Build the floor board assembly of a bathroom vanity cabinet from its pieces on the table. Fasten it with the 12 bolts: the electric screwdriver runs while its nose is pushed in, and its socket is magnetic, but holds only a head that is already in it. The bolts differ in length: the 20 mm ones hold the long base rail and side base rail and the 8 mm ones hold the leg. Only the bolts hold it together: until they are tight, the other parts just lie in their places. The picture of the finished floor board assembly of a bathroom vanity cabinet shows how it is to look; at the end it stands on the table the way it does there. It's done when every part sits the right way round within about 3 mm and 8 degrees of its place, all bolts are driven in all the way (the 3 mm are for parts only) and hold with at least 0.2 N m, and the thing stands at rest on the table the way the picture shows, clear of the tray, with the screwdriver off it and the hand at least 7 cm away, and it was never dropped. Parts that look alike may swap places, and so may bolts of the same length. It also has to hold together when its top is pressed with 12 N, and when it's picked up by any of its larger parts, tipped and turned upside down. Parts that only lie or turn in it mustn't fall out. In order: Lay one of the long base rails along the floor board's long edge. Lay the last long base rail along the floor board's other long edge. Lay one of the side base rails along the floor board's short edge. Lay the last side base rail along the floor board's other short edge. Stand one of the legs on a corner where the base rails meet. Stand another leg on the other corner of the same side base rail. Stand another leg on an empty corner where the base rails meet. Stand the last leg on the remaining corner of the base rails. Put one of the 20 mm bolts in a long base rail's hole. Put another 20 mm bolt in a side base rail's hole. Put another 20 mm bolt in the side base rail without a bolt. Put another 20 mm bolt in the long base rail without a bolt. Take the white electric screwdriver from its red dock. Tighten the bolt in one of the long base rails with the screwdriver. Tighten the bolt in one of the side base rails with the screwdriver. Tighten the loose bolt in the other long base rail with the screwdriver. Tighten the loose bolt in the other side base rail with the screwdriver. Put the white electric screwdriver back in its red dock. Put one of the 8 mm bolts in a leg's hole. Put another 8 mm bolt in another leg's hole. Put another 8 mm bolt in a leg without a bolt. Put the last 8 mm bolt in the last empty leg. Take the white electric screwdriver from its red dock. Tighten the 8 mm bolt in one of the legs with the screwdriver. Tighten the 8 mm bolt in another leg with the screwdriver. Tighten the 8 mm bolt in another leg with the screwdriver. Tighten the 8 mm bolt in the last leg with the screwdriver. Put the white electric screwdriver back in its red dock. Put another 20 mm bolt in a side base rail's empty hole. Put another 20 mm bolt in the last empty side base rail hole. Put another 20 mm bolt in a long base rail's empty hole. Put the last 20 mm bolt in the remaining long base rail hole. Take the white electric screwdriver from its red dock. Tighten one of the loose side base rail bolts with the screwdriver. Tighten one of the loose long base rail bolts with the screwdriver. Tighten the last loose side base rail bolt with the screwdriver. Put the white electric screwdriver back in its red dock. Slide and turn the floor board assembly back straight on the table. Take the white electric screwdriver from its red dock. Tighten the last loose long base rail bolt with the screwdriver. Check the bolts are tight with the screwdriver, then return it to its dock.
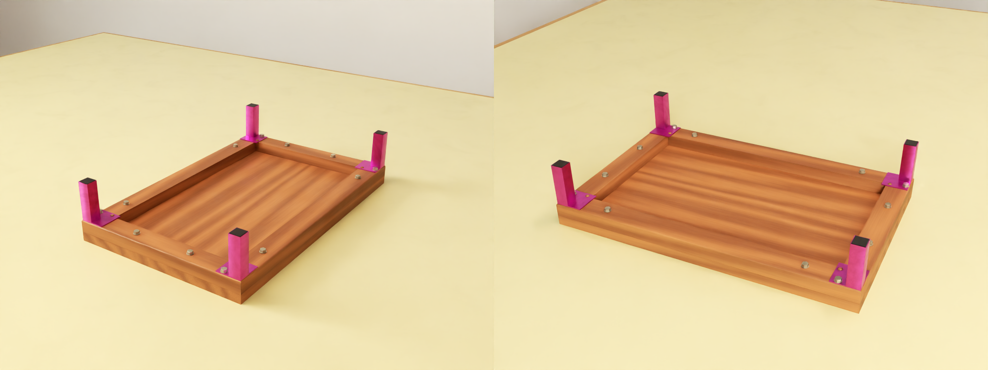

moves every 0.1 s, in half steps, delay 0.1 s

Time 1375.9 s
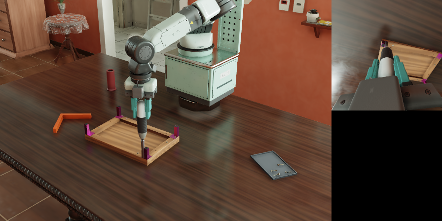C528 R478667542500600501402499520032e541583586

R502424501500490500500
R499412502
R497438501
R498472499
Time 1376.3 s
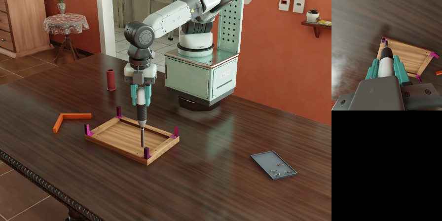C528 R479654542500600501401499515032e542577589

hold
hold
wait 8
R502498501500498500500
R506498506500496500500
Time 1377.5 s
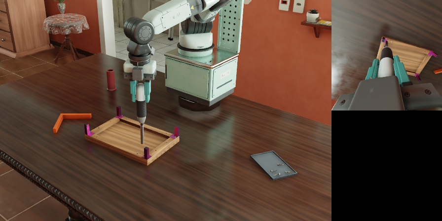C528 R478652542500600501401499515032e541576590

R511498512500490500500
R521498523500484500500
R531498532500478500500
R540496541498470499500
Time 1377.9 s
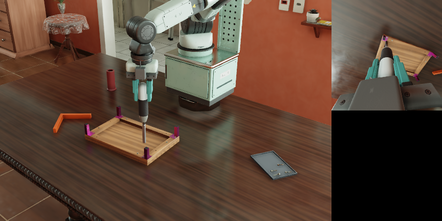C528 R481652544499600501400499508032e544574591

R544496546500466500500
R546496547500464500500
R548496548500464500500
R546498547500464500500
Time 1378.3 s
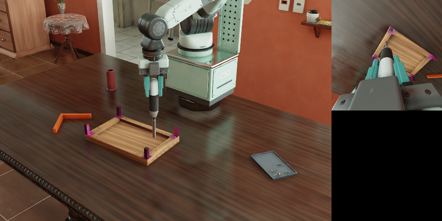C528 R489652553499600500401499485032e551566598

R548498548500464500500
R549498546500464500500
R548498548501464498500
R542502542501468498500
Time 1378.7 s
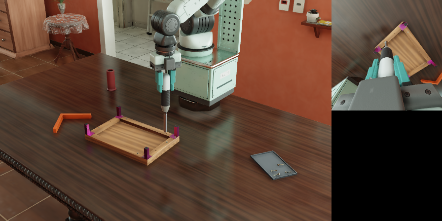C528 R499652563499600499409499460032e557557608

R535508537501474498500
R527516527500480500500
R518522519500488500500
R511528512500494500500
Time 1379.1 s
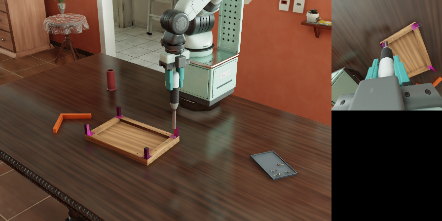C528 R507654570500600500418500443032e560552615

R505532508
R499530504
R499524504
R499516502
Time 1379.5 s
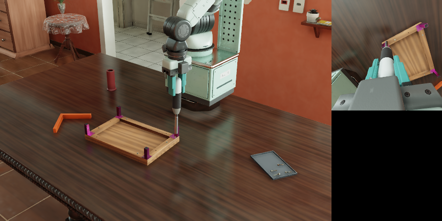C528 R508661572500600500420500441032e560554613

R499508502
hold
hold
hold
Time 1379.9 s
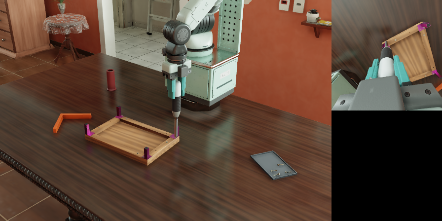C528 R508663573500600500420500441032e559555611

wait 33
R500500500
R499500502
R497502505
R497502508
R499500509
R500500507
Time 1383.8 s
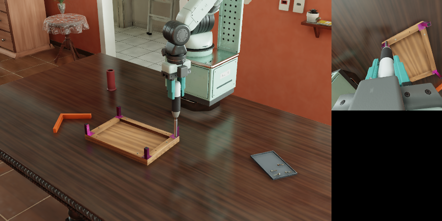C528 R508664574500600500420500441032e559555611

R499500504
R501500503
hold
hold
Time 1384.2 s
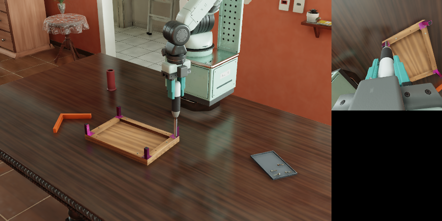C528 R508664575500600500419500441032e559554612

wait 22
R499496502
hold
hold
hold
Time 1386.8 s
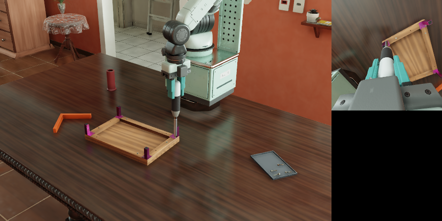C528 R507664575500600500420500441032e559554612

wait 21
R500502500
R500504500
R500504500
R500504500
R500506500
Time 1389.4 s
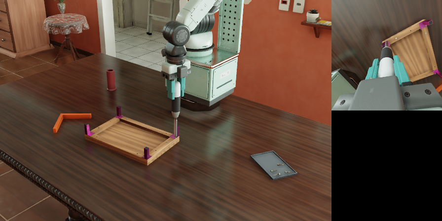C528 R508665575500600500420500441032e559555611

R500508500
hold
hold
R502506501
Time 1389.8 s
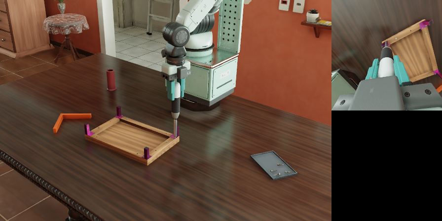C528 R507666575500600500420500441032e559555611

hold
hold
R500506500
hold
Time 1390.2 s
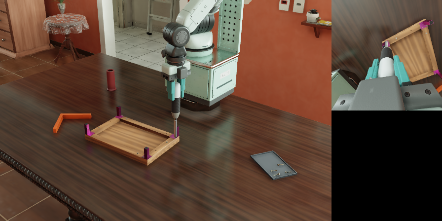C528 R507666575500600500420500441032e559555611

R500506500
hold
R500506500
hold
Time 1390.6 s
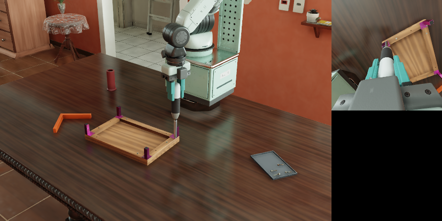C528 R507666575500600500420500441032e559555611

R502508501
hold
hold
hold
